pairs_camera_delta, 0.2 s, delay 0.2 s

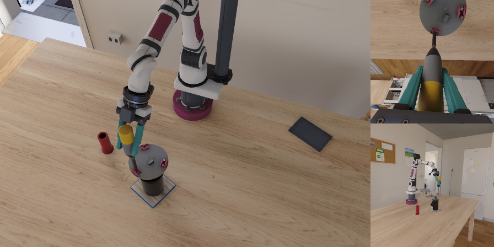R -157 66 896, -22 86 45, 89 37 -26, 37. Camera 1118, -1 -58 -82

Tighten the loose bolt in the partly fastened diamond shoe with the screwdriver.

position x=-4 y=-1 z=+5 rotation rx=+0.1 ry=+0.0 rz=+0.1 grip=-10
